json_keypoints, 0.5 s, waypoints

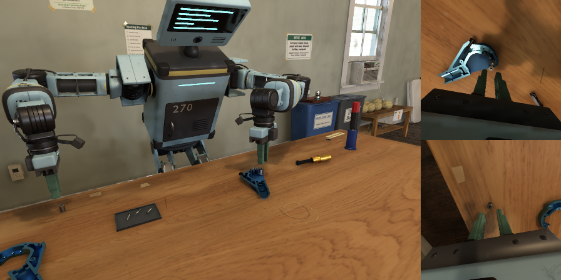R 376 -552 827, 0 0 -100, 100 1 0, 26. L 514 74 827, 0 0 -100, -41 91 0, 18. Base. Camera 1115 -438 1143, -85 44 -29, 47 88 -5
{"right": {"points": [376.0, -552.4, 947.3, 352.7, -552.5, 827.4, 398.9, -552.2, 827.3]}, "left": {"points": [513.8, 74.2, 947.0, 505.7, 91.3, 827.0, 521.3, 56.6, 827.1]}, "base": [0.0, 0.0, 0.000]}

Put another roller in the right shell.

{"right": {"points": [372.7, -550.5, 902.4, 349.4, -550.3, 782.4, 395.6, -550.4, 782.3]}, "left": {"points": [513.9, 74.4, 947.0, 505.7, 91.3, 827.0, 521.3, 56.7, 827.1]}}
